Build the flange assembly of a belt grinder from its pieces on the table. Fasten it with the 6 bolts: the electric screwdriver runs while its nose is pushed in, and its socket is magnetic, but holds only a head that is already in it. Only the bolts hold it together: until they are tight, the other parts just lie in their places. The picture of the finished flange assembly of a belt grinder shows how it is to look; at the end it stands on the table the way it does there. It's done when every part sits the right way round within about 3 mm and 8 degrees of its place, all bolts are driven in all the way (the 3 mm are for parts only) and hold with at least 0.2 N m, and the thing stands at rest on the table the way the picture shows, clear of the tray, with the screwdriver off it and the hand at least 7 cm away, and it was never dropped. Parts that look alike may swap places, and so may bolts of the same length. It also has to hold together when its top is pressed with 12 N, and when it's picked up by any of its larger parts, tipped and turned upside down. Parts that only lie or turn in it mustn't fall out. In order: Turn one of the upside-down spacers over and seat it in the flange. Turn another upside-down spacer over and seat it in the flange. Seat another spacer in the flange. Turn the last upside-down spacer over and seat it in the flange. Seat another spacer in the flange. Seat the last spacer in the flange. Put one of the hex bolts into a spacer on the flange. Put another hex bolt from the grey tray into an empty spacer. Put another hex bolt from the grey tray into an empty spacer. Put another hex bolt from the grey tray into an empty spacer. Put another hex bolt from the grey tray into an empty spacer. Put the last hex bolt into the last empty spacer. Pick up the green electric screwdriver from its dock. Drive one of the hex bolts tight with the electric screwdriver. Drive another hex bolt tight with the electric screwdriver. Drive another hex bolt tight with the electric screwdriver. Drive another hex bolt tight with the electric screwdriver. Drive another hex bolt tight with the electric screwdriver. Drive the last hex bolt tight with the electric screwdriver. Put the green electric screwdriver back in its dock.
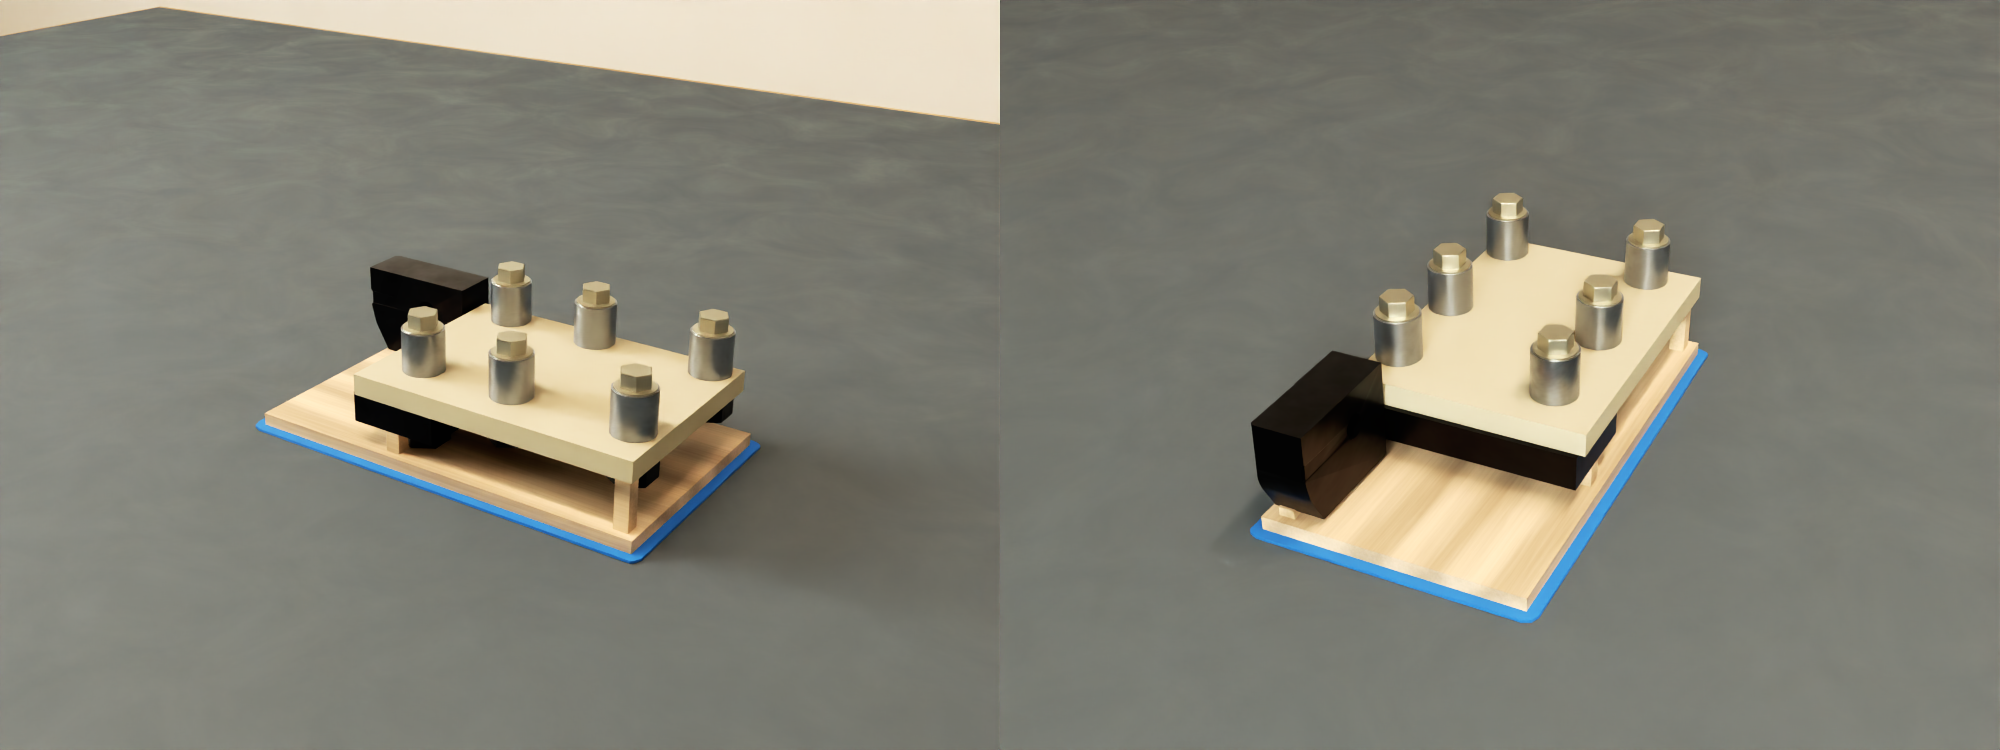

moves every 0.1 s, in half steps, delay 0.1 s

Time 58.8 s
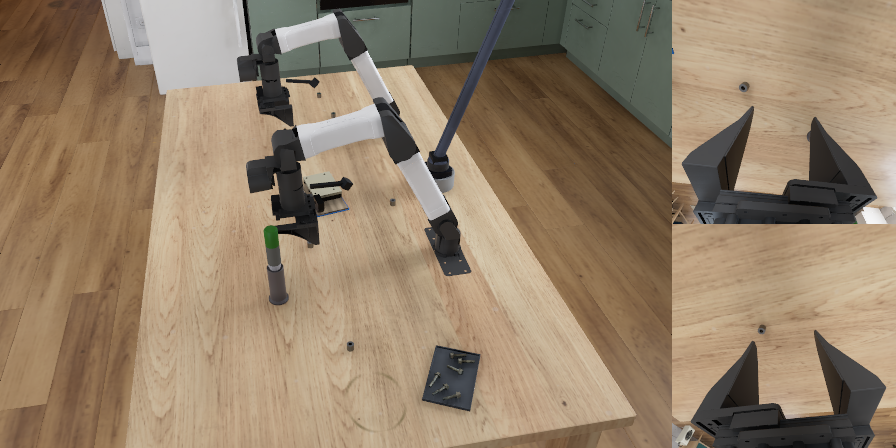C537 R454743707503600500516500401075 L479744561501600501517501401075

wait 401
R499502504501502504460 L499502504497500504460
R496504511502506513460 L498502510492498509460
R491508517504512523463 L497506516485496515468
R486510522504516533500 L493506523481494525500
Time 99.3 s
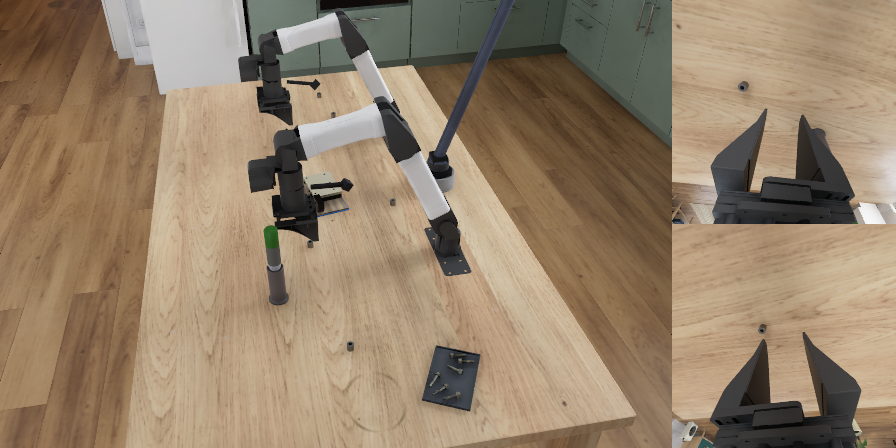C537 R453744708499600501514501401036 L478745562499600498518498402034

R483512523503516539500 L493508527478494530500
R485514524502516541500 L491508527479492533500
R485516524502518541500 L490510529481490533500
R485516524503520539500 L490510529485490536500
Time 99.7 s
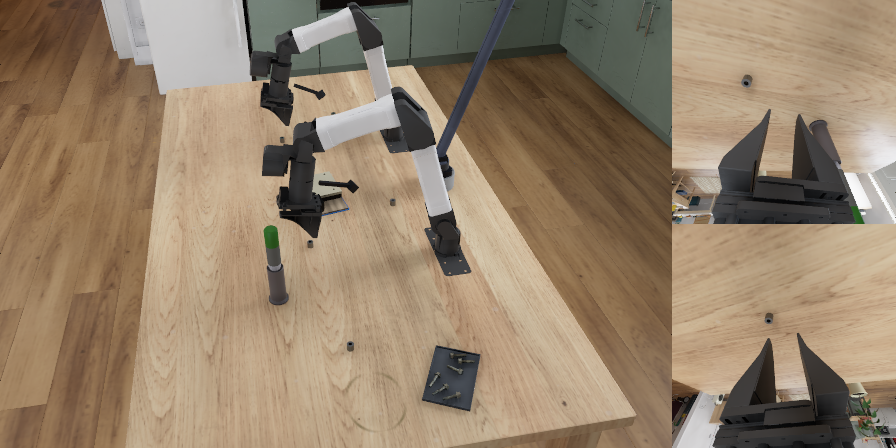C537 R450748712471596504502505400034 L476748568478596482525488404034

R485516526503520539500 L492510529487490536500
R485516524501520539500 L493510527489490537500
R485516524501520539500 L490510529491488537500
R483514523499520538500 L491510527495488538500
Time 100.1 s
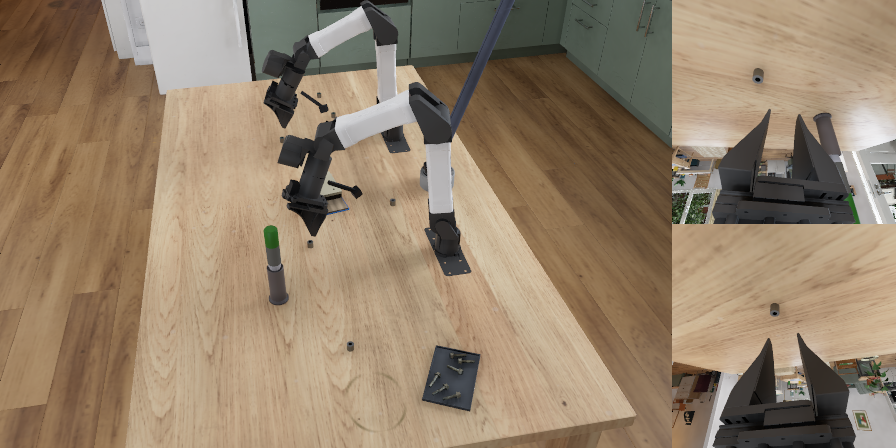C537 R447751716451587509490505401034 L475750572460588474533487406034

R485512524499518536500 L493508527497490538500
R490512522497516534500 L495508527499490536500
R495520517499514526500 L495510526499490535500
R500536512 L496514522501490529500
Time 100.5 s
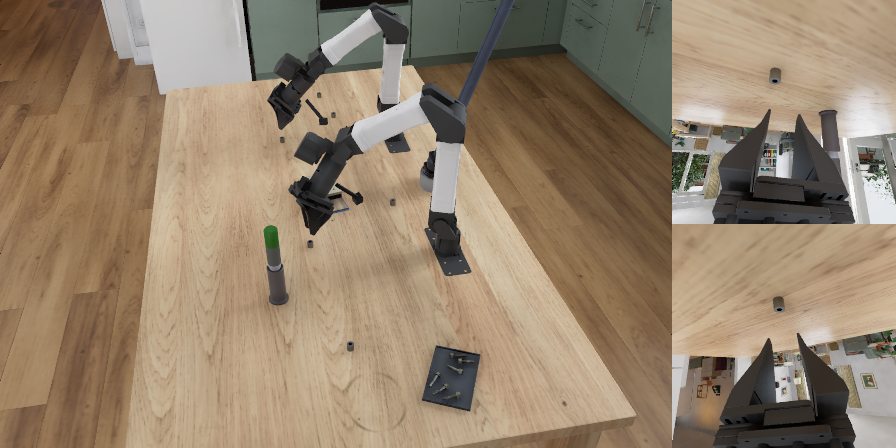C537 R444754719434574514479500402034 L473752578443576469541494409034

R501538506 L499522514502494521500
R502528502 L498530508
R502518502 L502530502499498504500
L500522502
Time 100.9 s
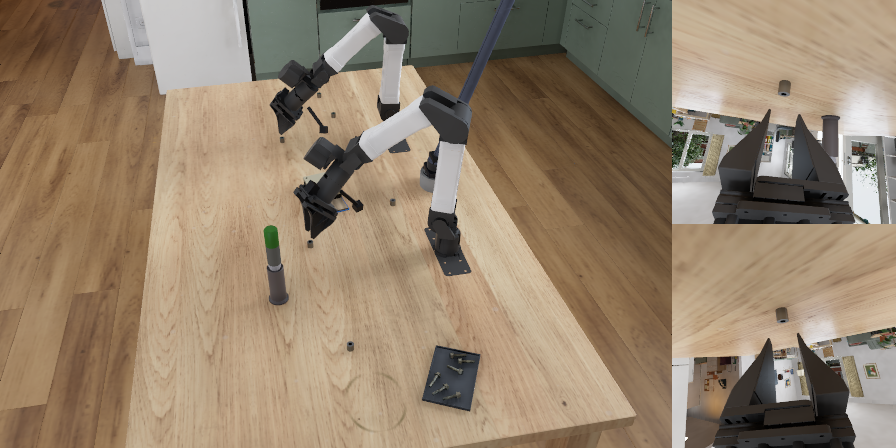C537 R444759720431571515477499403034 L473757580436569468545500411034

L502516500500500500500
hold
hold
hold
